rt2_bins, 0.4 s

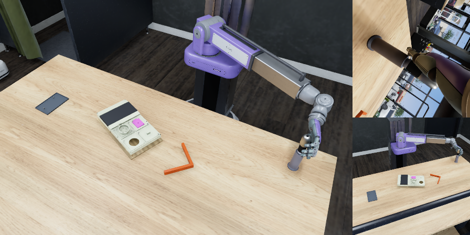R 543 627 137, 71 -63 -31, 62 77 -15, 0, tips 64 96 80, 23 89 110, 5 93 116, -14 87 111, -33 76 96. Base. Camera 1410 559 1021, -61 -35 -71, -50 87 1

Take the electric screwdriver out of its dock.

0 132 125 128 128 128 128 255 128 128 128 128 128 128 128 128 128 128 128 128 128 128 128 128 128 128
